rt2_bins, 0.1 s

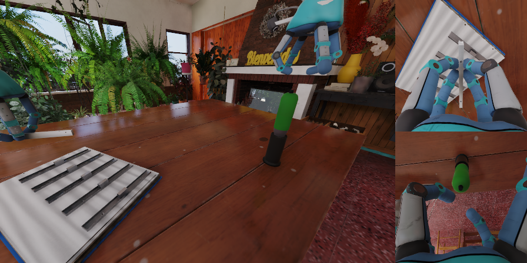R 326 -391 240, 0 0 -100, -70 -71 0, 27, tips 0 -20 111, 96 0 108, 0 20 111, -95 0 110. L 569 172 125, 0 0 -100, 86 50 0, 10, tips 0 11 123, 12 0 123, 0 -12 123, -12 0 123. Base. Head -29 25. Camera 158 -45 249, 79 -44 -42, -49 -87 0

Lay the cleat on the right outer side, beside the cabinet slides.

0 128 128 128 128 128 128 201 128 128 128 128 128 128 128 128 128 128 128 128 133 133 123 129 126 166 242 128 128 128 128 128 128 128 128 128 128 128 128 128 128 128 128 128
